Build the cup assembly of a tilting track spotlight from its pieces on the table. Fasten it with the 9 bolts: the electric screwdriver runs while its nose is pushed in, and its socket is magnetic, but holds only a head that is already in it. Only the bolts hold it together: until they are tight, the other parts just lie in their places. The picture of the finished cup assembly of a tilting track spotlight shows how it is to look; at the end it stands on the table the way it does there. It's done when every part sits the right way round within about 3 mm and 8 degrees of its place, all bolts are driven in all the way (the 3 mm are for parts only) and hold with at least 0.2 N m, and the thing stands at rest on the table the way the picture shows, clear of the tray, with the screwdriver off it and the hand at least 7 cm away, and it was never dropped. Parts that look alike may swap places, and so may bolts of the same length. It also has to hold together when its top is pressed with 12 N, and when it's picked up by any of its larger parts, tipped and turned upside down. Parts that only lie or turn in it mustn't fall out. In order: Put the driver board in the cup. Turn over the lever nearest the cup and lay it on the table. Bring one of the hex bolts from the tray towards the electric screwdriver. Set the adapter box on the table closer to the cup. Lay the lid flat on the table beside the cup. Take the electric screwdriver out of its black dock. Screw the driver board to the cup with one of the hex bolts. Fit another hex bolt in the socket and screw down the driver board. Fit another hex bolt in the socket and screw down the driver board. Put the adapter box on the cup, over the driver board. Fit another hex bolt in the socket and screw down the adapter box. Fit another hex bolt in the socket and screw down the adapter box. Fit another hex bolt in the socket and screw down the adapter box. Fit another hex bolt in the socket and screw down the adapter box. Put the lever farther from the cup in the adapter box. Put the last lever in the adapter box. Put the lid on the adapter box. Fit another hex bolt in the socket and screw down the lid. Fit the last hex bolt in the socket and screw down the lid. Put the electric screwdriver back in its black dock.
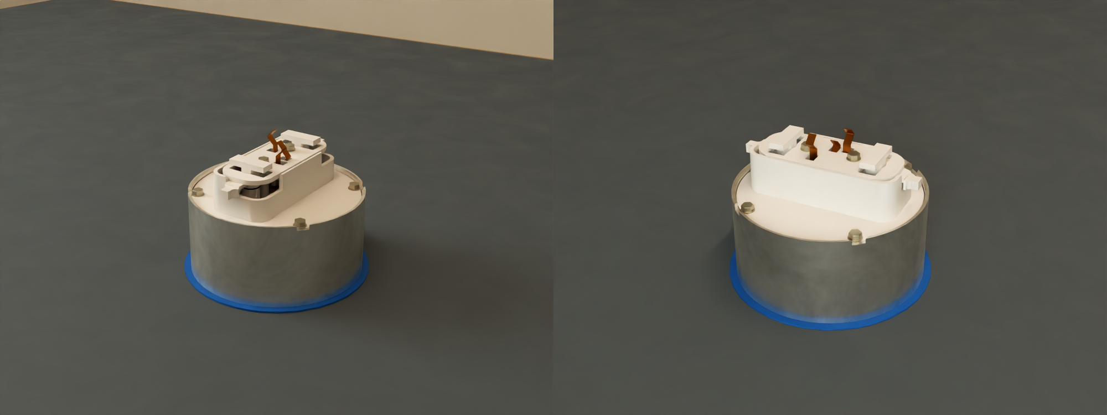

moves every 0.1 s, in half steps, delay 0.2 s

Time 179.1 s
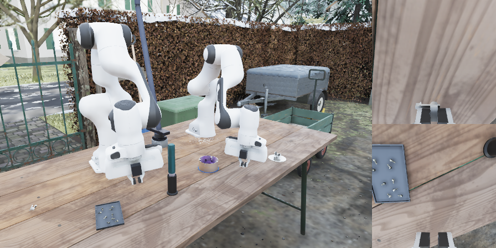C517 R455624460505600503590494544009e420496539 L574649546498600499590502456007e553520630

R419564473494440506500 L500520504
R427564476496446504500 L500510502
R437562482498456502500
R454556491498470502500
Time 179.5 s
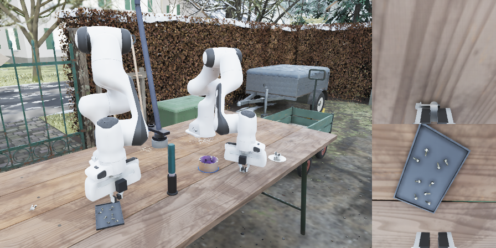C517 R438638454501600501562498579009e421501528 L574653546500600500589500455007e553522628

R472546494498482502500
R488534495498492502500
R496524498
R500514498
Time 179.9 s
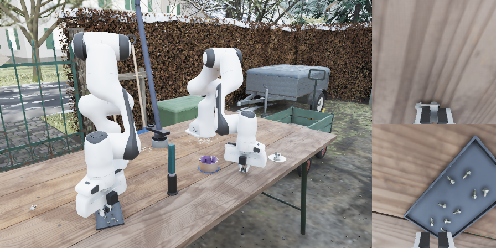C517 R431648453500600501548500588009e422506519 L574653547500600500589500455007e553523628

hold
hold
hold
hold
hold
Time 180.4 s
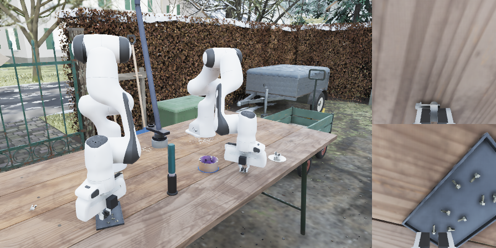C517 R431650452500600500548500588009e422507518 L574653547500600500589500455007e553523628

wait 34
R500502500500498500500
R500506500 L500502500
R500510500500496500500
R500516500 L498502500
R500518500500496498500
R500514500 L498502500
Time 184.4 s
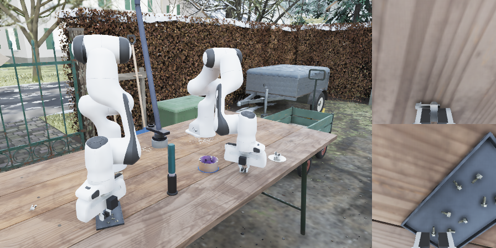C517 R431651452500600500546500589009e423509516 L574654547500600500589500455007e553523628

R500506500500500500500 L498500500500500500514
R500504502 L500500500500500500506
R500504500
R500506500
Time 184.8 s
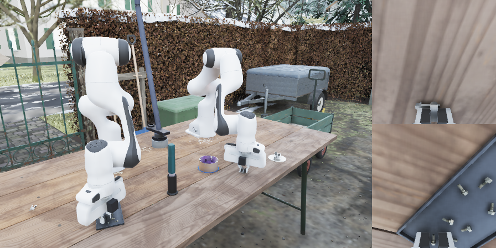C517 R431654453500600500545500589009e423510515 L573654547500600500589500455010e553523628

hold
R500504500
hold
hold
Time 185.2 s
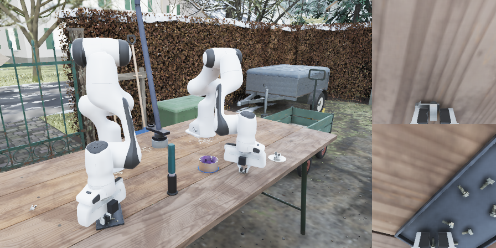C517 R431655452500600500546500589009e423510514 L573654546500600500589500455013e553523628

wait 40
R500500500500500500497
hold
hold
hold
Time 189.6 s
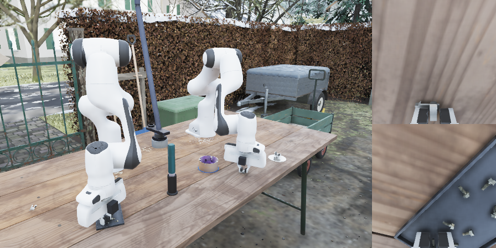C517 R431655452500600500546500589009e423511514 L573654546500600500589500455013e553523628

R502500500500500500504
R502500498
R504500496
hold
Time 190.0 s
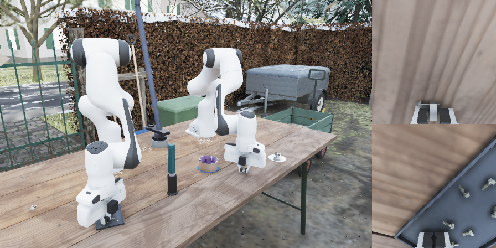C517 R431655452500600500546500589003e423511514 L573654546500600500589500455013e553523628

hold
R500500500500500500497
hold
hold
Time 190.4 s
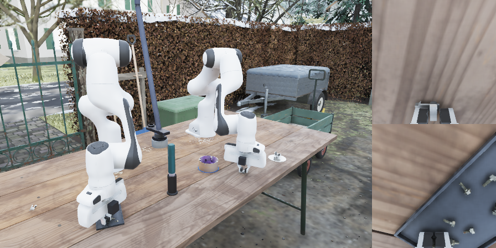C517 R432655452500600500546500589004e423511514 L573654546500600500589500455013e553523628

R500498500
R500494500
hold
R500498500500500500508
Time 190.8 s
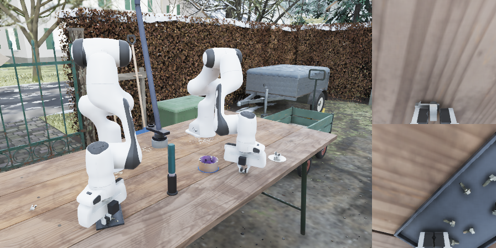C517 R432655452500600500546500589002e423510514 L573654546500600500589500455013e553523628

hold
hold
hold
hold
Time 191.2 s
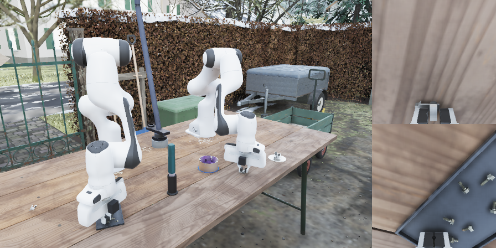C517 R432654452500600500546500589002e423510514 L573654546500600500589500455013e553523628

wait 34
R500496500500500500490
R500488500 L500496502
R500474500500498498500 L498488502
R502454500502496496500 L498476500
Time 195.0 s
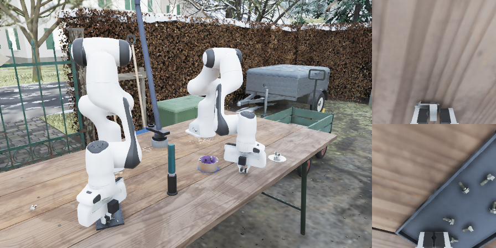C517 R432654452500600500546500589002e423510515 L573654547500600500589500455013e553523628

R504434502507490490500 L504466502
R508414500511484483500 L516460507
R508402500514478475500 L531460516500498500533
R510394503516472467500 L547470525500496500500
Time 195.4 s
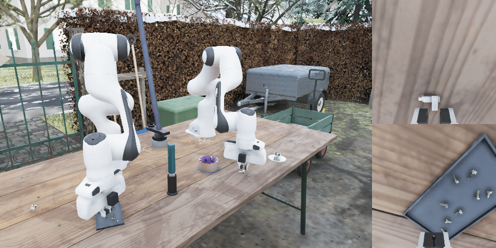C517 R433643452505600503540495591002e417502524 L574648547500600500589500455013e552518631

R512396505519468459500 L566480534500496500500
R516400505517466455500 L583490547500496500500
R518408505515466449500 L593494556500494500500
R516420505513466445500 L592498562500494500500
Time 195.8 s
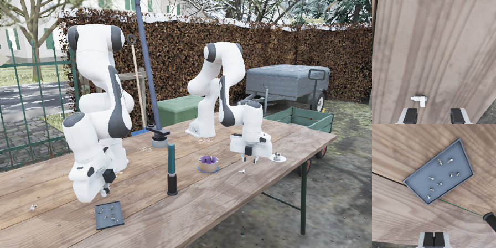C517 R435621453528594518516477596002e411496536 L585642553500600499590500457046e556514637

R514438505512466443500 L588498566502494500500e523490521
R516456505510468440500 L584496569
R514476505508470438500 L578496571500496500500
R512496505504474436500 L580500575500494500500
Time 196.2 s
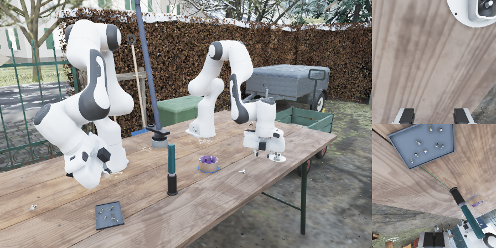C517 R439605454555576536480471593002e408497533 L605642567500600500592500461046e562512642

R512514505502478436500 L576504573500494500500
R510528503502482438500 L570512566500494500500
R508536502501486446500 L555518553
R506538502501490456500 L536524540
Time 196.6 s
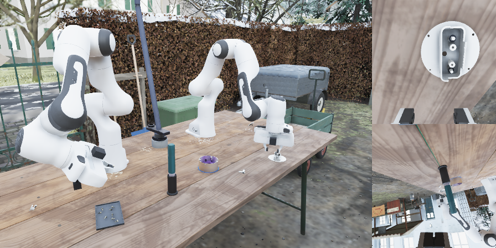C517 R441605456574546549452485586002e404505519 L621642583500600499593500464046e568511647

R508528502500494468500 L521524523500498498500
R504514502 L509526511
L504522504
hold
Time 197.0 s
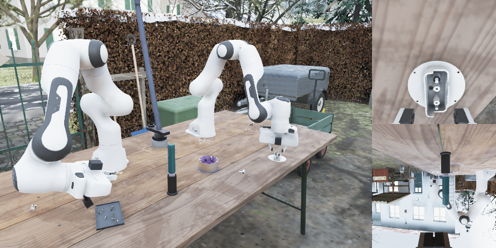C517 R443611456580523555444500583002e401513509 L628647590500600500594500466046e572514647

L500500498500500500500
R500502500
hold
hold
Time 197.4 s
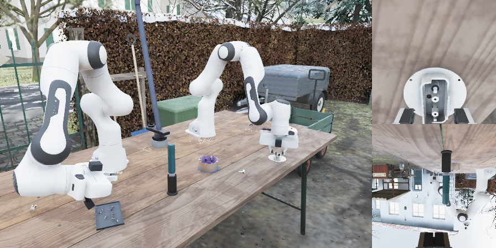C517 R443611456581524554444500583002e401513509 L629649590500600500594500466046e573514646

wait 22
L500502500
L500506500
L500512498
L502516498
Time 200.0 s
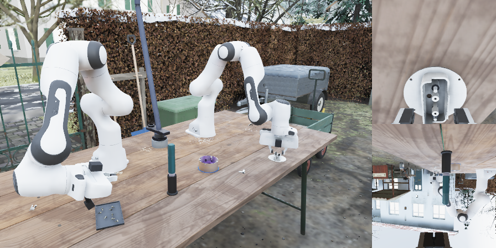C517 R443612456581524554444500583002e401513509 L628649590500600500594500466046e573515646

L502518498
L502514498
L500510498
hold
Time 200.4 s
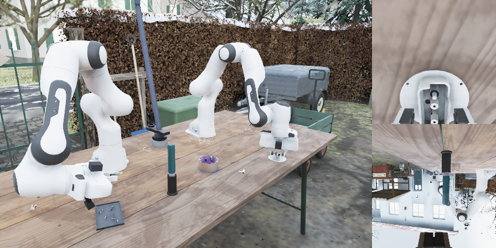C517 R443612456580524554444500583002e401513509 L629653590500600500594500466046e574517645

hold
L500500500500500500460
L500500500500500500460
L500500500500500500460
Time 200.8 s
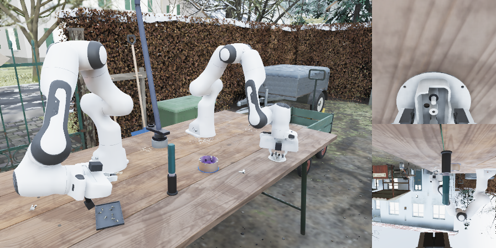C517 R443612456581524554444500583002e401513509 L629654590500600500594500466046e575517644

L500500500500500500466
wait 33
L500496500
L500492500
L496484498500502500500
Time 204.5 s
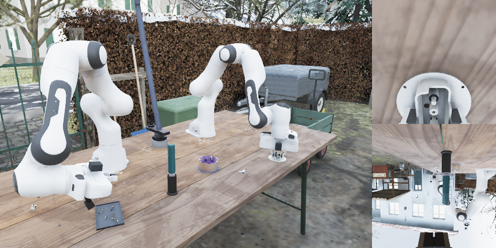C517 R443612456581524554444500583002e401513509 L629653590500600500594500466033e575517644

L488474497500504500500
L474468496500510500500
L456470497500518500500
L436478496500526500500
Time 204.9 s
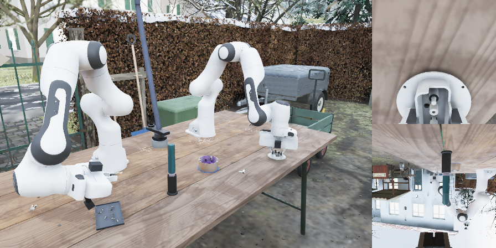C517 R443612456581523554444500583002e401513509 L626648589500600500593499462033e572514647

L416486493502534500500
L404494494502540502500
L398500496500542502500
L400502502500542500500
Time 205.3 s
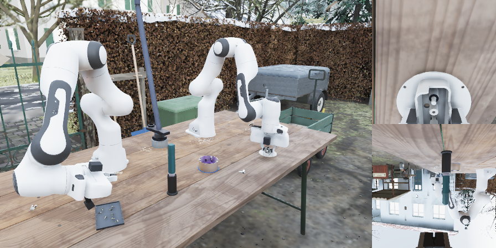C517 R443612456581523554444500583002e401513509 L609645588500600500581500441033e565508650

L400504502500542500500
L404504502500538502500
L408506504502534502500
L419510507502530502500
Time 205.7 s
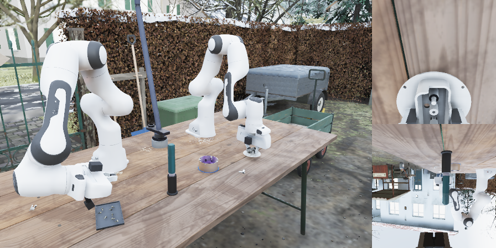C517 R443612456581523554444500583002e401513509 L588646588500600499559499419033e559505651

L436516506500522502500
L458522503500514500500
L480526503500508500500
L496524500
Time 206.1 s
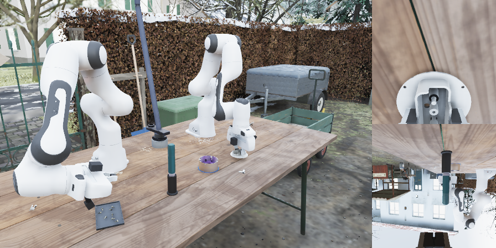C517 R443612456581524554444500583002e401513509 L573649589500600500544500410033e555505649

L500518500
L500510500
hold
hold
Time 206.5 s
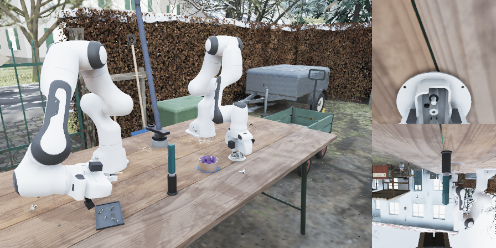C517 R443612456581524554444500583002e401513509 L573653589500600500542500409033e557507646

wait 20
L500502500
hold
L500502500
L500502500
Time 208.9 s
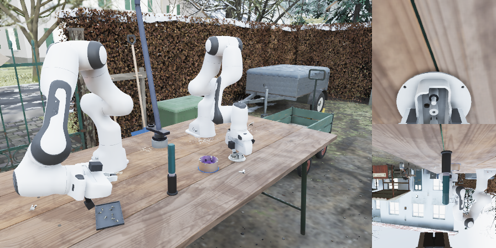C517 R443612456581524554444500583002e401513509 L573653589500600500543500410033e557507646

hold
L500502500500500500515
L500502500500500500509
hold
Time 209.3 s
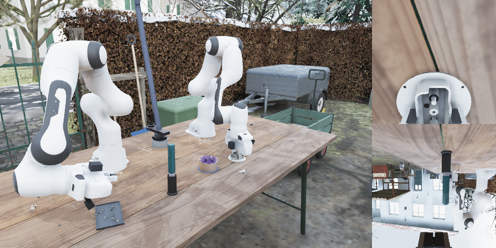C517 R443612456581524554444500583002e401513509 L573654589500600500543500410034e557508646

L500500500
hold
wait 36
L500496500
L500492498
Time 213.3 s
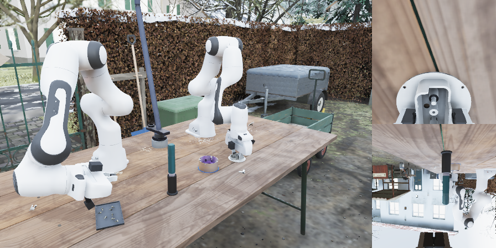C517 R443612456581524554444500583002e401513509 L573654589500600500543500410042e557508645

L500482498e487490511
L502474500
L505464508500498500500
L511460519500494500538
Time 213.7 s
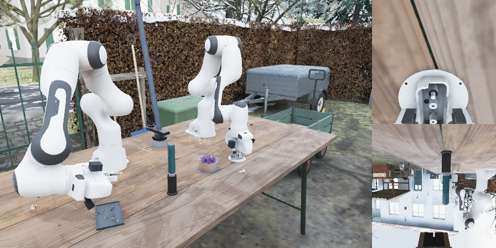C517 R443612456581524554444500583002e401513509 L573650589500600500543500409042e555505648

L526462530500486502500
L539472542500480504500
L552484559500474504500
L560492574498468504500
